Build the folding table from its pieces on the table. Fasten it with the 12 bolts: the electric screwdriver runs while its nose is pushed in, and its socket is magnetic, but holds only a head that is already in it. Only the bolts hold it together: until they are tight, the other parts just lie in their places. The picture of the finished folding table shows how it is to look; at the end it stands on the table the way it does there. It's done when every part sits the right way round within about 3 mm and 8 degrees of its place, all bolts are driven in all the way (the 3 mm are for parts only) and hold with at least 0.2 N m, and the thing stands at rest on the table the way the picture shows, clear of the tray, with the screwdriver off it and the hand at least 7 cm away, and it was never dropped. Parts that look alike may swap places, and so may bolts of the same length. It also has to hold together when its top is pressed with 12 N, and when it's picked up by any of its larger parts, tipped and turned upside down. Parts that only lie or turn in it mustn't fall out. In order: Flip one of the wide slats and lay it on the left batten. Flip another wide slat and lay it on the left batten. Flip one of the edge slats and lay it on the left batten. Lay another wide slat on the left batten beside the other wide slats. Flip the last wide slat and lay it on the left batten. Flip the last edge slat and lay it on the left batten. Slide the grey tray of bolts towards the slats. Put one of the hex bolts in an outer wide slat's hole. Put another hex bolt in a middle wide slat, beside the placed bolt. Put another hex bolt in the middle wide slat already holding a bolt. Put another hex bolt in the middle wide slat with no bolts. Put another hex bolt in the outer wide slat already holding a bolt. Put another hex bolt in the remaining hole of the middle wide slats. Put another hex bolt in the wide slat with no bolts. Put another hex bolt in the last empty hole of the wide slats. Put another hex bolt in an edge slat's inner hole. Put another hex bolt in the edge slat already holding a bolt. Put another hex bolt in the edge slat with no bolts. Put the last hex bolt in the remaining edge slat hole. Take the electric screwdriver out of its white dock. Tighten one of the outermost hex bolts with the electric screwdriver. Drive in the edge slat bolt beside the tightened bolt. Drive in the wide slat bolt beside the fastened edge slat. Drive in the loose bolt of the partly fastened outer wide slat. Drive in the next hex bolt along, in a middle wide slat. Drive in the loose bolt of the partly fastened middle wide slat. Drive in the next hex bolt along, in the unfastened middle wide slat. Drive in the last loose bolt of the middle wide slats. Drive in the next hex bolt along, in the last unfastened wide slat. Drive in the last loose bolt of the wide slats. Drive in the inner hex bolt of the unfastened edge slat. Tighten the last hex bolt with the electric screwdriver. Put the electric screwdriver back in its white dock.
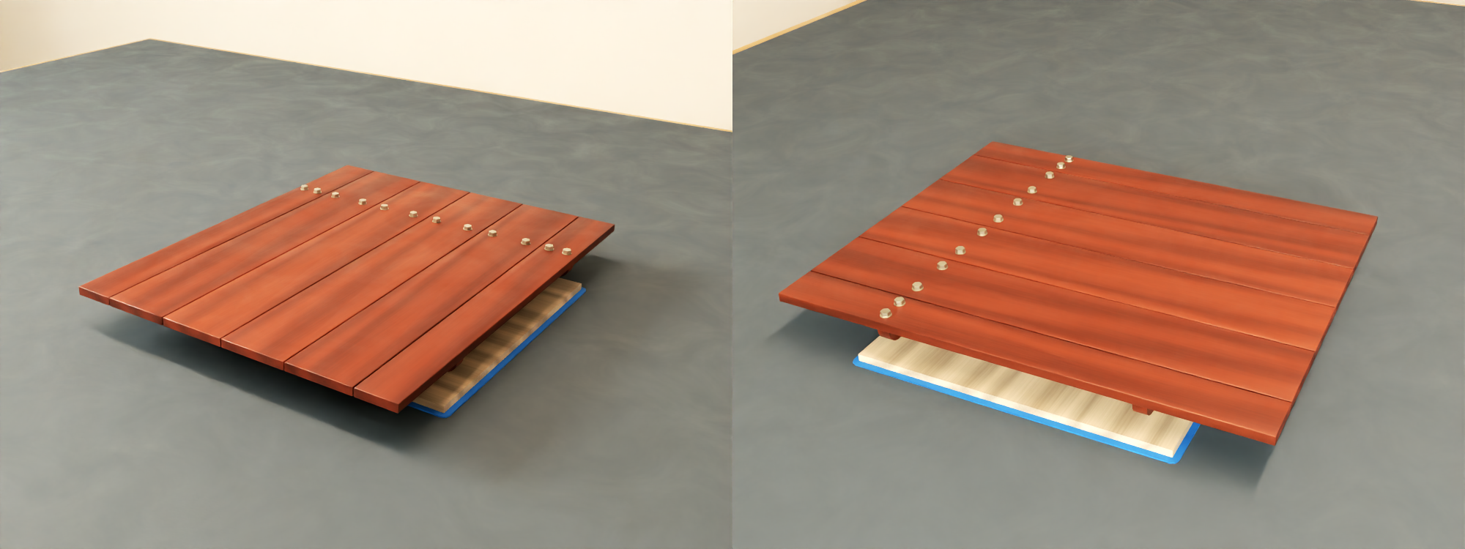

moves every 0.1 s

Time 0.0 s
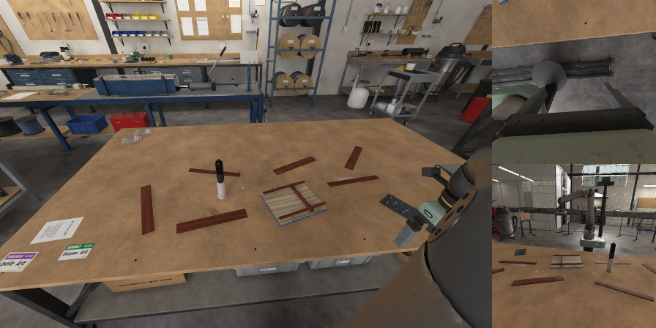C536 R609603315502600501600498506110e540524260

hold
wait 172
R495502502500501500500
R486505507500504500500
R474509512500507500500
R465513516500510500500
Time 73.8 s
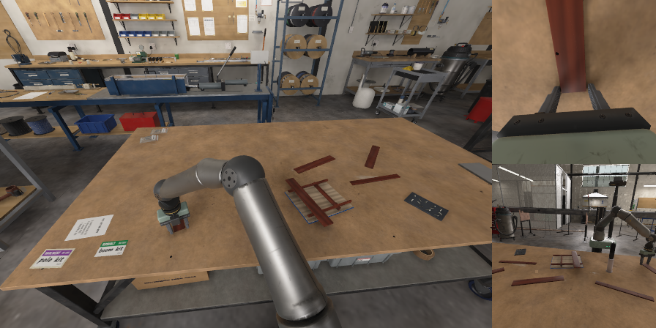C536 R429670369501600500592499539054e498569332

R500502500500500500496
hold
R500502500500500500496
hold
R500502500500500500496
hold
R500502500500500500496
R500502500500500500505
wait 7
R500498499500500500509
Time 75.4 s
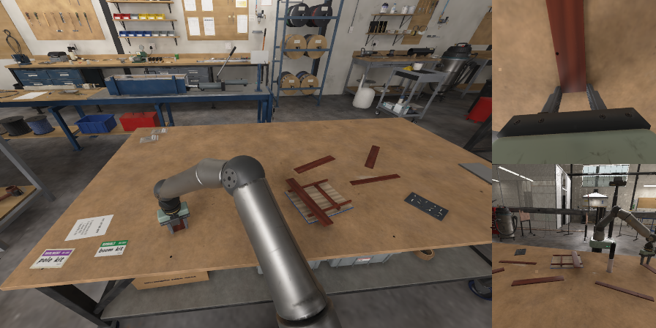C536 R429670369501600500592499539047e498569332

R501488496
R503474492
R507461486
R511455480
R514457473e520466478
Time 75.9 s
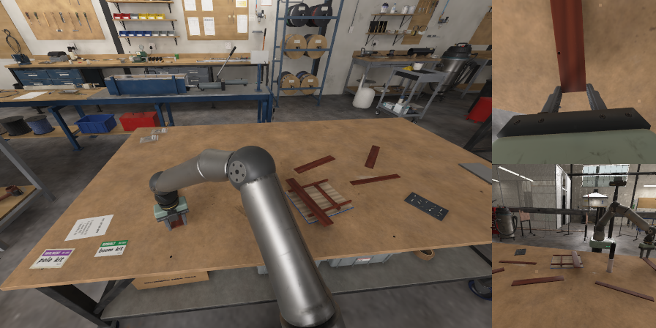C536 R432654363501600501592499539048e504557325

R515461468
R517463465
R517464463
R517466463
R517467463
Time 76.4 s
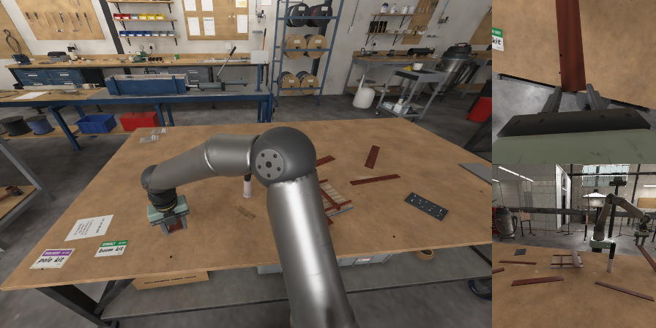C536 R441634343501600501592499539048e515539308

R518466463
R517464466
R513459474
R505457489
R494461512e502500502
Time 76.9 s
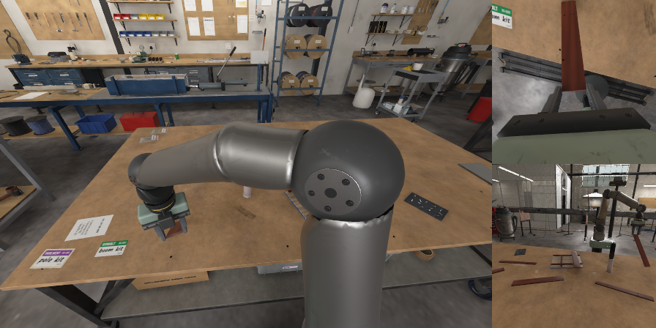C536 R448616329501600501592499539048e523528286

R484467531
R480474541
R478479544
R477484547
R476488548
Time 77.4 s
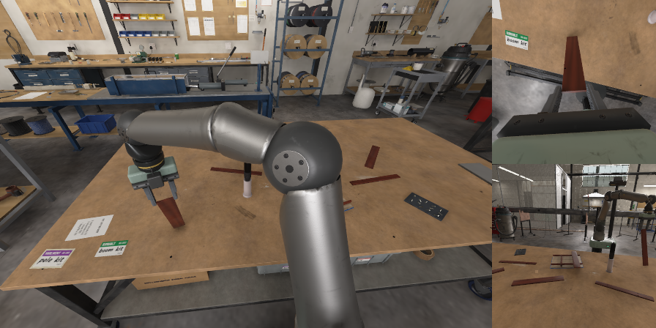C536 R438599349501600500592499540048e517536303

R476492547
R479496543
R484499533
R490500522
R495500511
